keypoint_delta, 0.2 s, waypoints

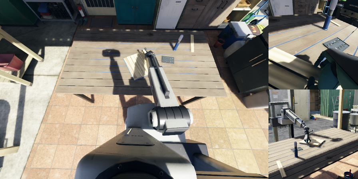R 179 854 716, -28 91 30, 90 15 40, 12, tips 16 26 104, 17 73 105, 7 32 70, -8 28 65, -17 31 57. Base. Camera 884, 0 93 36, 100 0 0

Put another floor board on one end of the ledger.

R500499500513504500492501490t500508497i501490496m500500501r500500498l501500501 B500501500
